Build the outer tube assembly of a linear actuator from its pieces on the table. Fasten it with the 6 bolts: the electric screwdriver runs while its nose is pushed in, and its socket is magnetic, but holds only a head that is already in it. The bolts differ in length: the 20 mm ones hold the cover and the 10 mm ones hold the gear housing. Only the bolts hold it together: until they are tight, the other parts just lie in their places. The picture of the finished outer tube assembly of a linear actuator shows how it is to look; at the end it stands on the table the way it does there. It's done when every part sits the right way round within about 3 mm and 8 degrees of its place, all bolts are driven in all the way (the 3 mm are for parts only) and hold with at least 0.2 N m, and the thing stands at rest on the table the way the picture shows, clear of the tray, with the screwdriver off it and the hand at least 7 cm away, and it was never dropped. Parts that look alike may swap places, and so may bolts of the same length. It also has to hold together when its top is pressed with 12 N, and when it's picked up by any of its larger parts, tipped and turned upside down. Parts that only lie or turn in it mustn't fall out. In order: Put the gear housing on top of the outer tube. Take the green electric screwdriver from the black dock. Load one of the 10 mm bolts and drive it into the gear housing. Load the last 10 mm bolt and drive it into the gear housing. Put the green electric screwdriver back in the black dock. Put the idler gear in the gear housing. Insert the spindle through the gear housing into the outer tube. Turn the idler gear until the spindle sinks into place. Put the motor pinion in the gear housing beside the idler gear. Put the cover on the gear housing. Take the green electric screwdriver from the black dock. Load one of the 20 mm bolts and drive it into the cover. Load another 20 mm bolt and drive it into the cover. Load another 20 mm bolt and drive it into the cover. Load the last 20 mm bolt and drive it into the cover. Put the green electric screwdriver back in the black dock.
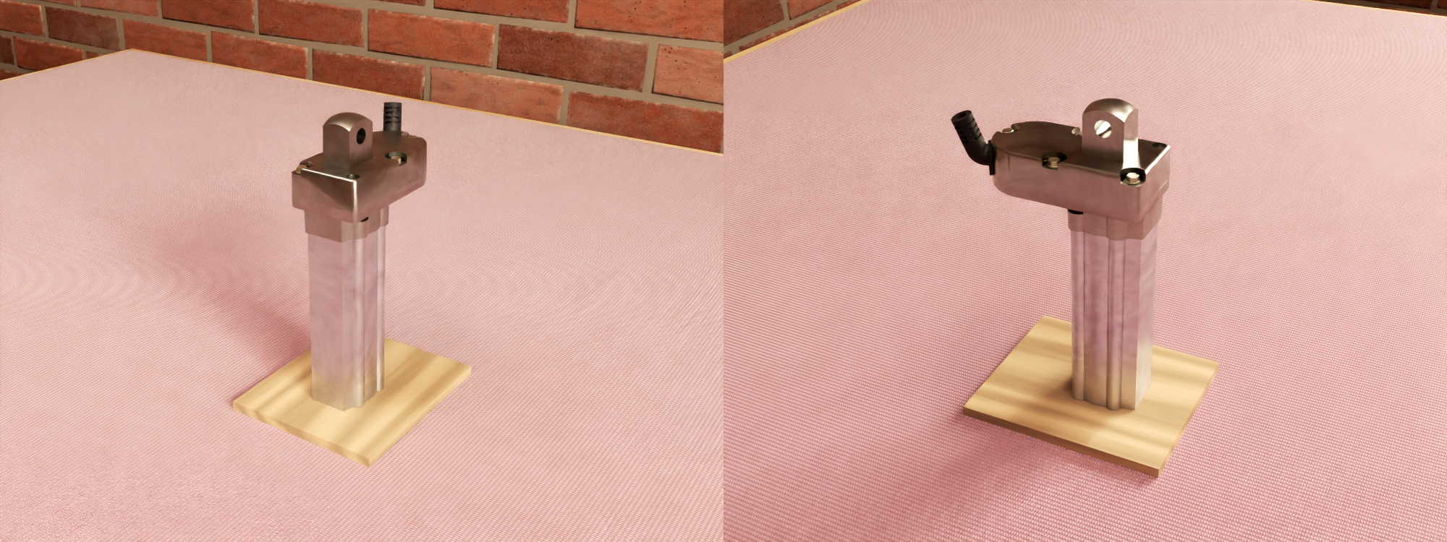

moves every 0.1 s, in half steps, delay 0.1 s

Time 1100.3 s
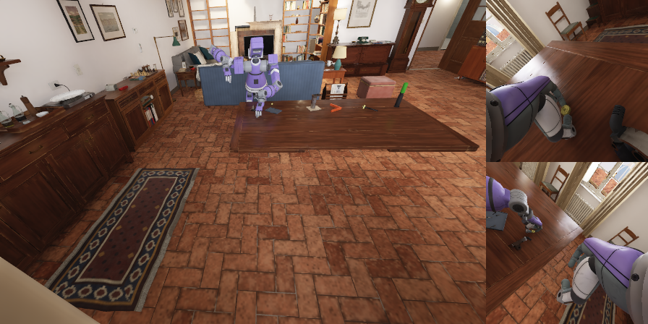C536 R459639770500600500519500402017t517525606i517569607m506544574r490540566e418578858 L525706706500600499534501594010t517471606i518435607m507456568r490459560e579659789

Lt500499500i500501500
hold
Lt500499500i500501500
hold
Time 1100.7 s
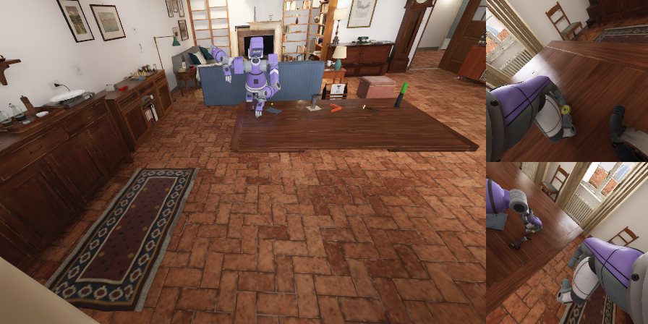C536 R459639770500600500519500402017t517525606i517569607m506544574r490540566e418578858 L525706706500600499534501594009t517470605i518436607m507456568r490459560e575663792

Lt500499500i500501500
L500500500
hold
Lt500499500i500502500
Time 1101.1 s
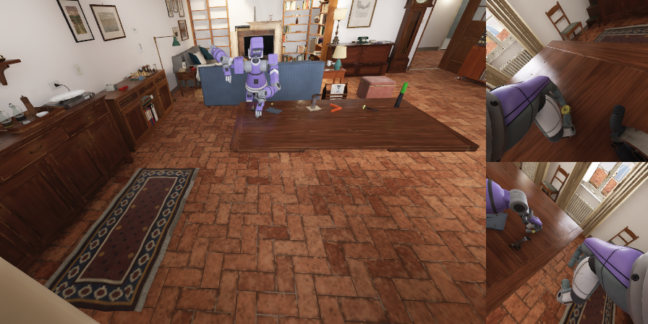C536 R459639770500600500519500402017t517525606i517569607m506544574r490540566e418578858 L525706706500600499534501594008t517469606i518436607m507456568r490459560e575663792

hold
hold
Lt500498500
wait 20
Lt501498499
hold
